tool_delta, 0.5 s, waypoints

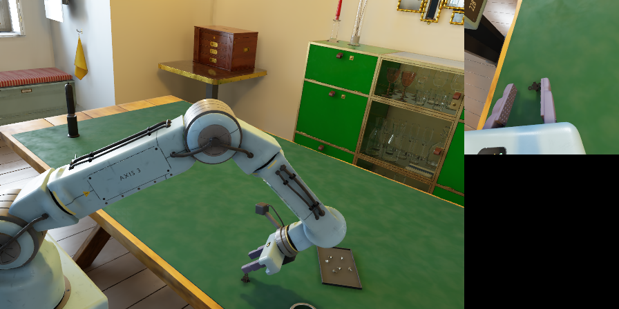R 99 579 691, -69 68 25, 34 0 94, 42. Base. Camera 640, 3 42 91, 100 -8 0

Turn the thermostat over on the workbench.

R483498521519506483500
